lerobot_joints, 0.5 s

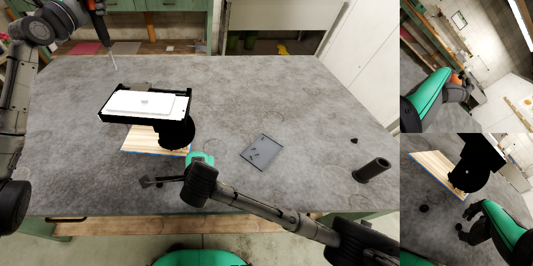R joints 30 21 -64 124 -4 -99 66, 364 13 48, 0 0 -100, 100 0 0, 34, tips 15 22 124, 23 71 126, 6 71 125, -10 40 66, -22 39 60. L joints 46 31 -9 94 57 -33 74, 688 207 440, 50 -86 7, -86 -50 -8, 0, tips 36 -64 103, 20 -36 70, 5 -35 69, -9 -32 64, -22 -32 59. Torso joints 243. Base. Camera 137 -1 531, 64 -1 -77, -1 -100 0
{"right_j1.pos": 29.7, "right_j2.pos": 21.3, "right_j3.pos": -64.4, "right_j4.pos": 124.2, "right_j5.pos": -4.2, "right_j6.pos": -99.0, "right_j7.pos": 65.6, "right_grip.pos": 35, "right_thumb_x.pos": 15.1, "right_thumb_y.pos": 22.5, "right_thumb_z.pos": 124.3, "right_index_x.pos": 23.5, "right_index_y.pos": 71.4, "right_index_z.pos": 125.5, "right_middle_x.pos": 6.0, "right_middle_y.pos": 71.4, "right_middle_z.pos": 125.4, "right_ring_x.pos": -10.1, "right_ring_y.pos": 40.1, "right_ring_z.pos": 66.0, "right_little_x.pos": -21.6, "right_little_y.pos": 39.0, "right_little_z.pos": 59.6, "left_j1.pos": 46.5, "left_j2.pos": 30.5, "left_j3.pos": -9.4, "left_j4.pos": 94.1, "left_j5.pos": 56.8, "left_j6.pos": -32.6, "left_j7.pos": 74.3, "left_grip.pos": 0, "left_thumb_x.pos": 35.6, "left_thumb_y.pos": -63.6, "left_thumb_z.pos": 102.7, "left_index_x.pos": 19.8, "left_index_y.pos": -36.3, "left_index_z.pos": 70.1, "left_middle_x.pos": 5.2, "left_middle_y.pos": -35.1, "left_middle_z.pos": 69.5, "left_ring_x.pos": -9.3, "left_ring_y.pos": -31.7, "left_ring_z.pos": 63.5, "left_little_x.pos": -22.1, "left_little_y.pos": -31.8, "left_little_z.pos": 59.3, "t1.pos": 243.2, "forward.pos": 0.0, "left.pos": 0.0, "turn_left.pos": 0.0}

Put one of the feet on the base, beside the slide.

{"right_j1.pos": 27.6, "right_j2.pos": 22.3, "right_j3.pos": -65.8, "right_j4.pos": 121.1, "right_j5.pos": -6.4, "right_j6.pos": -94.1, "right_j7.pos": 67.2, "right_grip.pos": 36, "right_thumb_x.pos": 15.2, "right_thumb_y.pos": 22.3, "right_thumb_z.pos": 124.3, "right_index_x.pos": 23.4, "right_index_y.pos": 71.6, "right_index_z.pos": 125.6, "right_middle_x.pos": 6.0, "right_middle_y.pos": 71.3, "right_middle_z.pos": 125.4, "right_ring_x.pos": -10.2, "right_ring_y.pos": 40.2, "right_ring_z.pos": 65.7, "right_little_x.pos": -21.4, "right_little_y.pos": 39.1, "right_little_z.pos": 59.3, "left_j1.pos": 46.6, "left_j2.pos": 30.7, "left_j3.pos": -9.5, "left_j4.pos": 94.2, "left_j5.pos": 56.6, "left_j6.pos": -32.9, "left_j7.pos": 74.5, "left_grip.pos": 0, "left_thumb_x.pos": 34.3, "left_thumb_y.pos": -65.0, "left_thumb_z.pos": 102.2, "left_index_x.pos": 20.9, "left_index_y.pos": -45.4, "left_index_z.pos": 55.1, "left_middle_x.pos": 5.1, "left_middle_y.pos": -43.1, "left_middle_z.pos": 57.5, "left_ring_x.pos": -9.7, "left_ring_y.pos": -44.6, "left_ring_z.pos": 54.5, "left_little_x.pos": -22.3, "left_little_y.pos": -41.9, "left_little_z.pos": 48.5, "t1.pos": 243.3, "forward.pos": -0.1, "left.pos": -0.1, "turn_left.pos": 0.0}
